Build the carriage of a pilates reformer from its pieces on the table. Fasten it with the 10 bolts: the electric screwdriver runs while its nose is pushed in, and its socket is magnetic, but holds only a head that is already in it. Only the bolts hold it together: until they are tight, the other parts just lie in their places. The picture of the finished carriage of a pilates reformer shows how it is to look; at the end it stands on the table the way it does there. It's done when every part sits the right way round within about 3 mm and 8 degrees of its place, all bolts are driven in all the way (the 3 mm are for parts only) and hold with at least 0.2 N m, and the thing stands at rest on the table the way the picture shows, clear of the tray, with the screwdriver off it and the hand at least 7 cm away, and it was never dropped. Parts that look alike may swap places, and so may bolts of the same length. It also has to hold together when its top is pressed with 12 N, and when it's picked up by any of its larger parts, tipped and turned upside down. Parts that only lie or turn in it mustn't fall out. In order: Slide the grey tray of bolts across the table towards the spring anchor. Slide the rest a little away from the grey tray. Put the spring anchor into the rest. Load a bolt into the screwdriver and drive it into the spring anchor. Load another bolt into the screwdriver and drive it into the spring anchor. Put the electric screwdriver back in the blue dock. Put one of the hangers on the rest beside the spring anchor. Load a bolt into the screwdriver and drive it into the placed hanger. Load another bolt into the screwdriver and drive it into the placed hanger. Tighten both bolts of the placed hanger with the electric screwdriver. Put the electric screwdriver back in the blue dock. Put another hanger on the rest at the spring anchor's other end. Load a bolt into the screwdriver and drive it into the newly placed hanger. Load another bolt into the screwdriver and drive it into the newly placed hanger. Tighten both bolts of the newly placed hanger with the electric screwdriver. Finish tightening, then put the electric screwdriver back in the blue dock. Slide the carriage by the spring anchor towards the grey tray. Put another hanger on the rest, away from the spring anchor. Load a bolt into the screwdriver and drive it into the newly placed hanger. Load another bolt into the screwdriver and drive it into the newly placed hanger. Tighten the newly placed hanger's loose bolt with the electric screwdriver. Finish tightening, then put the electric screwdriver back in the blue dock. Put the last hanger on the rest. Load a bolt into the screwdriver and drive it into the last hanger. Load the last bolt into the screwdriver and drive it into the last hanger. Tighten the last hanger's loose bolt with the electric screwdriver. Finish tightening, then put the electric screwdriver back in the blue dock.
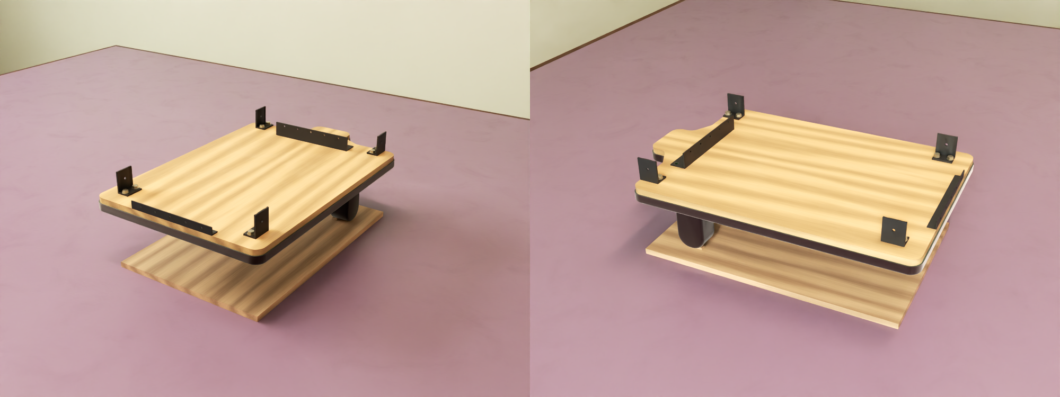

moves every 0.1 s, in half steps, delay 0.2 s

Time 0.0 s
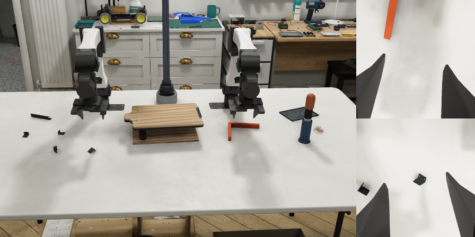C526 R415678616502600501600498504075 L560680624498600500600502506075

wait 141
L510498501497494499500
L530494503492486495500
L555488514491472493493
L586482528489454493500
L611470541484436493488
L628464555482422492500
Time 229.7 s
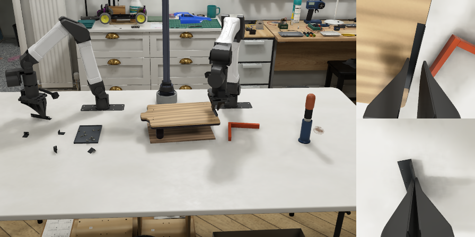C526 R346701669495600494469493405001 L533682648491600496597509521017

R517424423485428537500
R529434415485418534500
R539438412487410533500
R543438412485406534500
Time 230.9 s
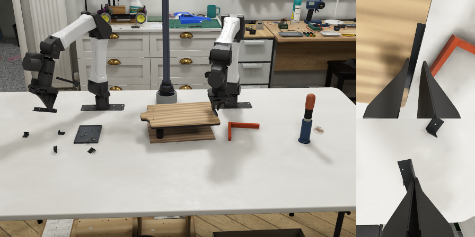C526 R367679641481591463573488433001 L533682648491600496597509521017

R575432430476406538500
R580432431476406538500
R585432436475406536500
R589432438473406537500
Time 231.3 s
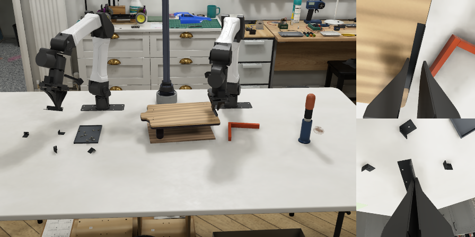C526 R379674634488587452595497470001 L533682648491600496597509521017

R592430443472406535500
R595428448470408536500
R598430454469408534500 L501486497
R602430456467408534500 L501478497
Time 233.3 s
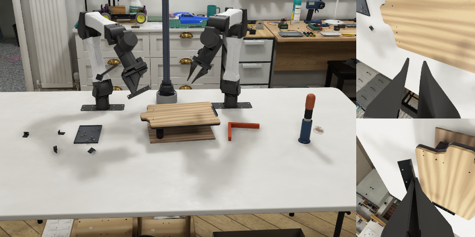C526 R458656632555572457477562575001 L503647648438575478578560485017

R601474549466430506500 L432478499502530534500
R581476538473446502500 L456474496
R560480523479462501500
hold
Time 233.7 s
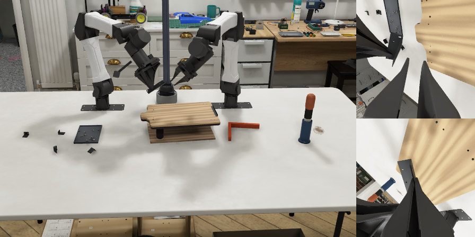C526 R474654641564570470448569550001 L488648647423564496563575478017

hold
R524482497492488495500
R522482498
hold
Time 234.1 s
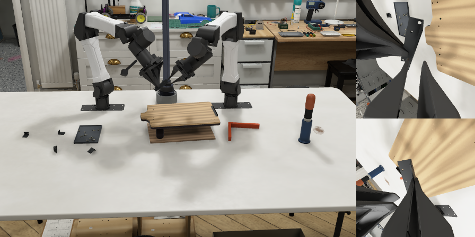C526 R479654644566570474441570539001 L486646647420560498558578476017

hold
hold
hold
hold
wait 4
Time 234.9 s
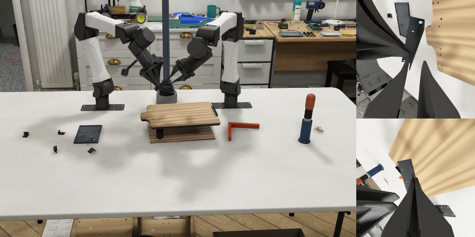C526 R479653644566570474440571538001 L486646647419559499558578476017

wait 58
L489500493497504502503
L489518493502500499500
L486530492504498495495
L477538493
L473546493
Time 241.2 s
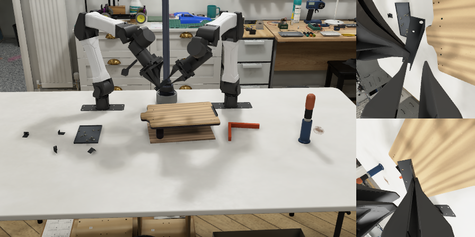C526 R479653644566570474440571538001 L486646647419559499558578476020

L468552493504500495500
L470550492
L473542490
L480536491503498498503
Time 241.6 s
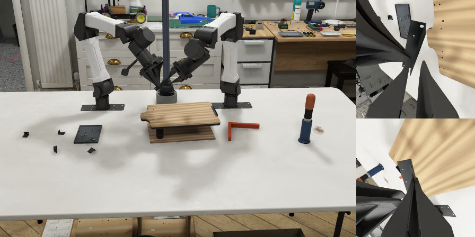C526 R479653644566570474440571538001 L484649648419559500558578476015

hold
L489526490502496496495
hold
hold
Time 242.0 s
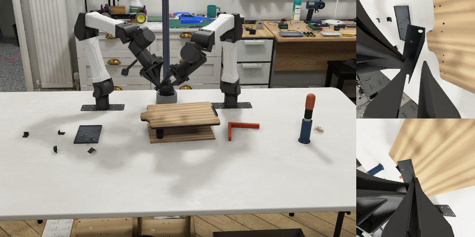C526 R479653644567570474440571538001 L481651648419559501557578475018

hold
L494524494504498495495
hold
L494524494504498495497
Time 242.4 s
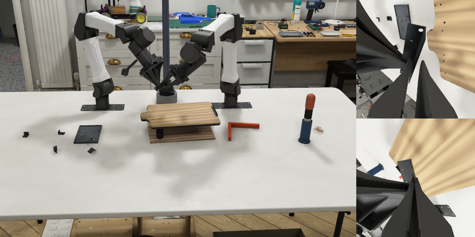C526 R479653644567570474440571537001 L481651647419559500557578475006

hold
hold
hold
hold
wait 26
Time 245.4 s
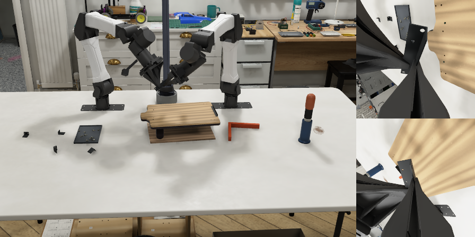C526 R479653644566570475440570538001 L480651648419559500557578475000

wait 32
R520484498496494493514
R520484498496494493508
hold
hold
R511482498
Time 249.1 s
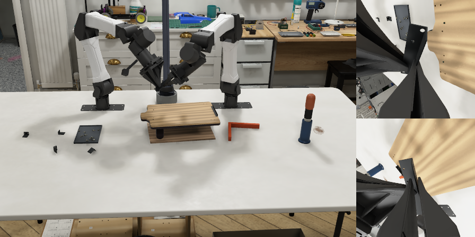C526 R479653644567570474440571537008 L480652647419559500557578476000

R498478501497496495500
R488472503498498497500
R479462508
R466456506501504495500
R451448504507516491500
R437456491515532491500
R422478474524552493500
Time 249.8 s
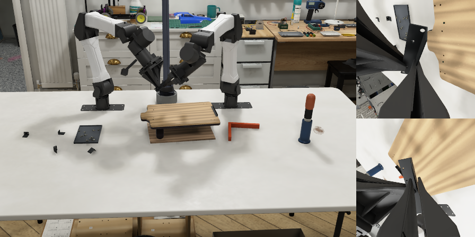C526 R477652644566570474440570538008 L480652647419559500557578476000

R409500461533568492500
R404514455539580491500
R400516452541588487500 L498514497503498498500
R400516452539590484500 L499502498500500500500
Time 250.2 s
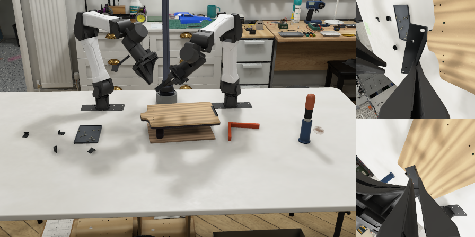C526 R469649640564570467450569552008 L480652647419559500557578476000

R404520455540592481500 L500494500498500501500
R404528459540592481500
R408532466542592480500 L497500499501498497500
R410534470541594478500 L491510496504494491500
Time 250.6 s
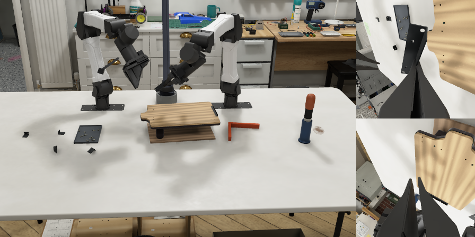C526 R455651633554572457480561577008 L481652647419559500557578476000

R412534473538594478500 L483524491508488479500
R413538475538594478500 L476542486510480466500
R414540477538594478500 L468558482511470452500
R415542478538594478500 L467576475510458438500
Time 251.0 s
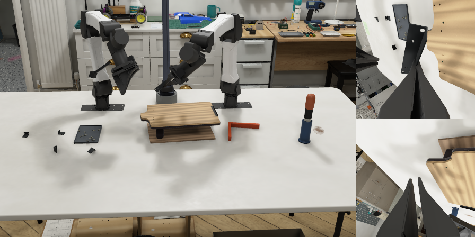C526 R442656628542576451519546587008 L480652647420560500559577476000

R417544482538594478500 L470584473507450429500
R421546484537594480500 L475588470499442424500
R423548488537594480500 L484586470491438422500
R424552489537594480500 L493580469482436422500
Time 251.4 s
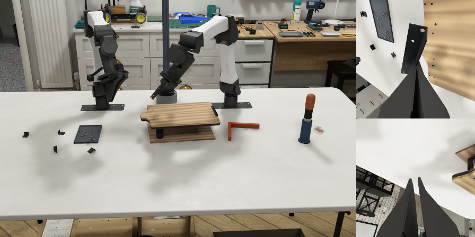C526 R429664624527582450562525575008 L473661646438578493578561488000

R424556494535596481500 L500572469475438426500
R424560497536596483500 L507564468470444434500
R427562499536596483500 L513556471471452443500
R427562502536596486500 L517548474475462454500
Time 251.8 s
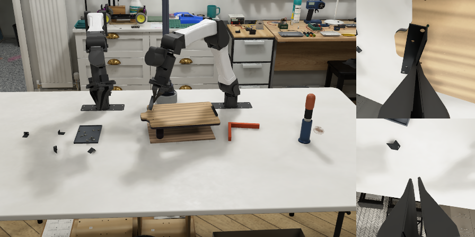C526 R419671622517588455586509550008 L468670644465591479593536502000

R428564503536596486500 L518538475481472465500
R428564508535596489500 L518530480
R429566510535594489500 L513520483493486483500
R434570514534590491500
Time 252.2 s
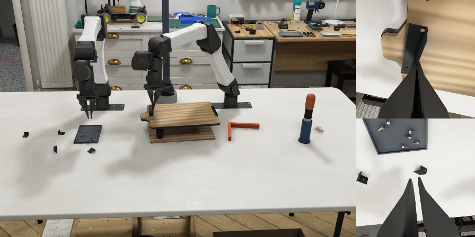C526 R407683622506594468600496505008 L468678642492593465598515516000

R441570514534582491500 L505510492
R454568516532568495500
R469560514528552497500
R481546511522534498500
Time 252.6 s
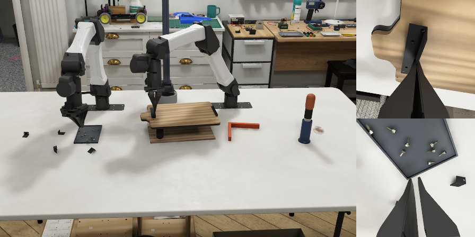C526 R399692623502598481595492470008 L469679641496593463598512519000

R490530506
R492516502510514501500
R491508501
hold
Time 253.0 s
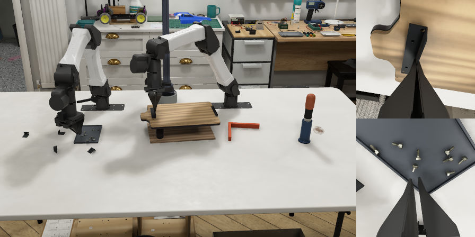C526 R396700626502600492587495452008 L469679641496593462597512519000

hold
hold
hold
hold
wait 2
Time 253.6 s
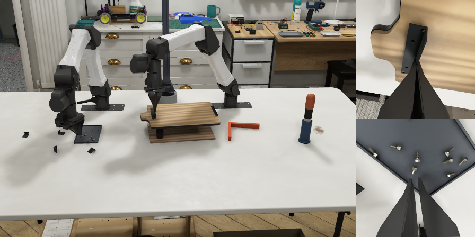C526 R396700625502600493587495450008 L469679641496593462597512519000

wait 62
R492506502 L500508496
R497506502504502500500 L498510492498496497500
R500510504504500500500 L496512489497496499500
R501514506506500499500 L495512487
R502518508508500498500 L496512486495496499500
R501522509 L496512486
R501524509511500498500 L495512484493496497500
R501522509 L496518486
R501522509511500498500 L496524486497496495500
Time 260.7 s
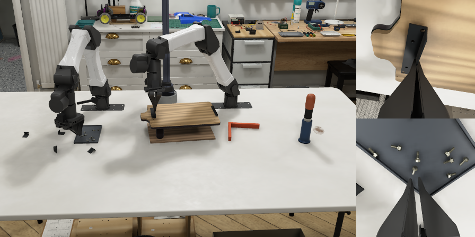C526 R396701626502600493587494450008 L469679641496592462597512519000

R500520507 L495528487
R500520507509500499500 L496532489
R500520507509500499500 L494530490500496496500
R500520507 L494526490
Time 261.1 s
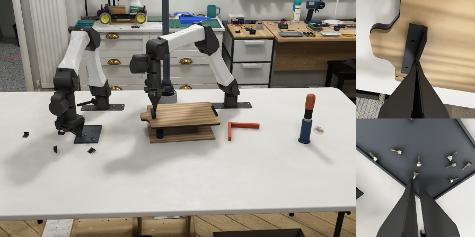C526 R396703626503600496587495450008 L470680640498592462597511520000

R499518505508502498500 L494526490
R498514504506502499500
R497498499500500500500
R497486495496500500503
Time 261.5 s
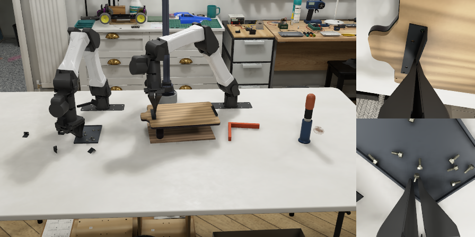C526 R396704627503600497587496450008 L470681640498592462598510520000

R497484495494500501503
R497484495494500501497
R499486498496500500500
R502484499497500499500
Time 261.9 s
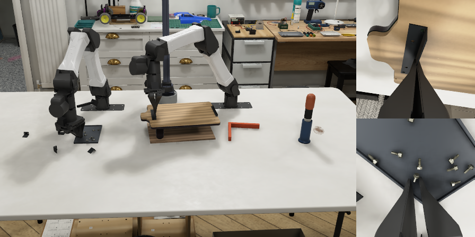C526 R397704627504600497587496450006 L470681640499592462598510520000

R504484502498500497500
R506484506500500496500
R506484506
R506484506
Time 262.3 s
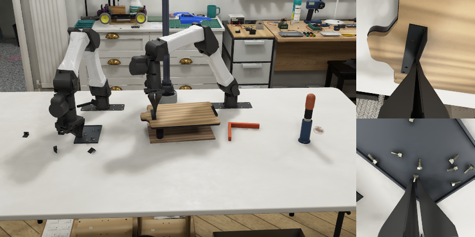C526 R397704627504600497587495450006 L470681640499592462598510520000

R506484506500500496500
R508488505
R508500509506500494500
R510512513510500494500
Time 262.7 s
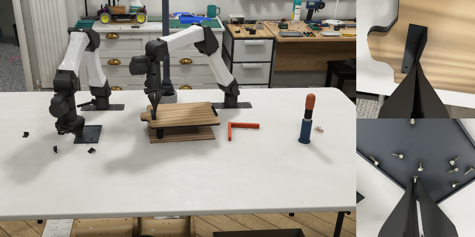C526 R397704627504600498587496450006 L470681640499592462598510520000

R509518515512500493500
R509520515512500493500
hold
R510518513512500493497
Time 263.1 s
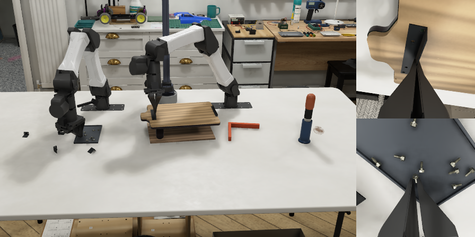C526 R397704628504600500587496450006 L470681640499592462598510520000

hold
hold
hold
hold
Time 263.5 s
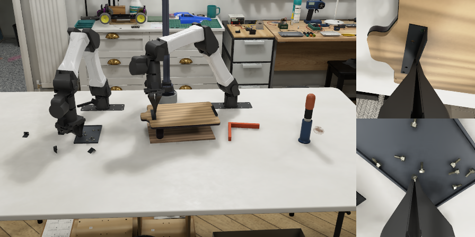C526 R397704628504600500587496450002 L470681640499592462598510520000

R509518511509502492506
hold
hold
hold
R510518513
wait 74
L494512494497498499500
L498490497497500502500
L500478500496500505518
L500476500
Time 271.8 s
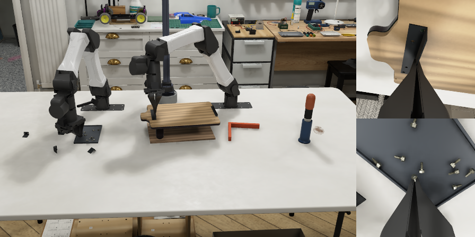C526 R397704628505600501586496450002 L470681640499592461598510520000

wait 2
L499474503
L497464507497500507500
L496456509495498508500
L497448514
L497436518496500509500
L495424524497506511500
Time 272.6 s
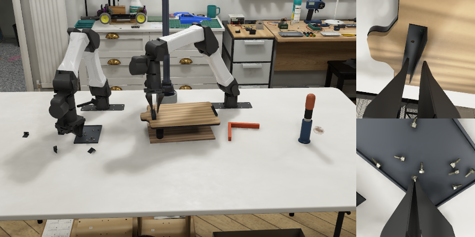C526 R397704628505600501586496450002 L470680640498592461598510520018

L505422525503508512505
L526436524514508512500
L550454517527508514506
L568466501540502520500
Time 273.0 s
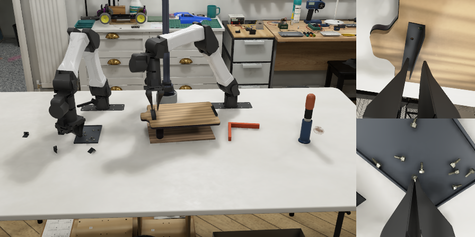C526 R397704628505600501586496450002 L469677642497592462598511519023

L586462472543490530505
L597444447540474539500
L597426433532460546503
L599412427524452548500
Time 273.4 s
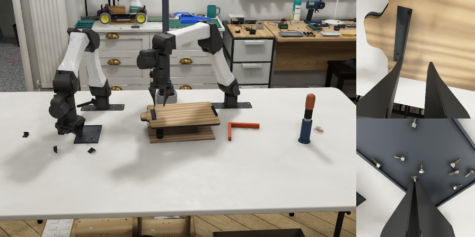C526 R397704628505600501586496450002 L479673637490596475595517525034

L599402427515446549500
L600396429508442549500
L602392433504438546504
R509518511509500495500 L606390439500436544500
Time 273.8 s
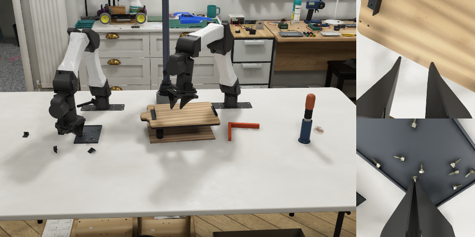C526 R397704628505600501586496450002 L496667623478596482582528551037

L610392442499436542500
L614394449497436541500
L620396455496436540504
R507518512 L625398463495436538500
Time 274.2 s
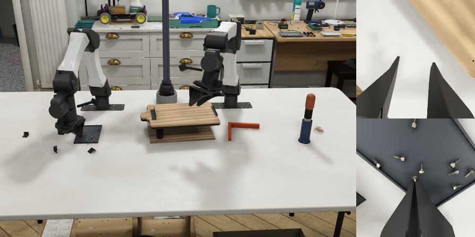C526 R397704628505600501587496450002 L515657611469592474556539573041

L628394466490436538500
L634390467485436537500
L638388474481438535503
L639386480478438534500
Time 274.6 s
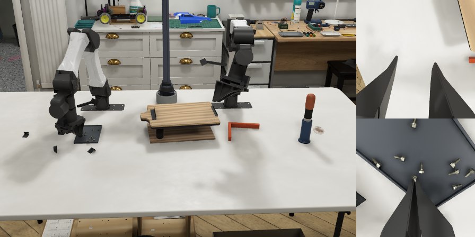C526 R397704628505600501587496450002 L534650604467587465528545585045

L638390490480440533500
L636394498479442531500
L639398506479442531504
L639402515479442531500
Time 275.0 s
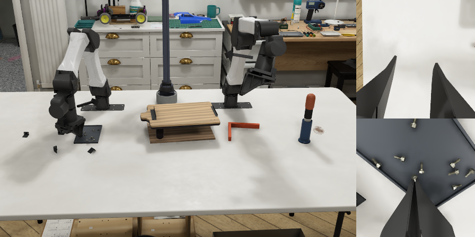C526 R397704628505600501587496450002 L558641601469582452493549587048

L641412526479444531500
L639426538482444532500
L635438548482446532504
L632444554482448532500
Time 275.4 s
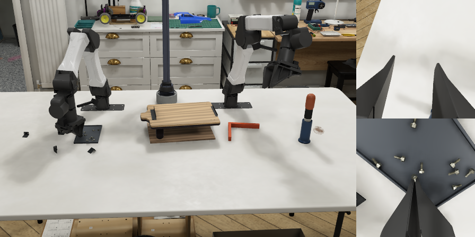C526 R397704628505600501587496450002 L584633603476575439458548577052

L632464554484450535503
L639490550487450540500
L642512551488454542503
L639526555487456545500
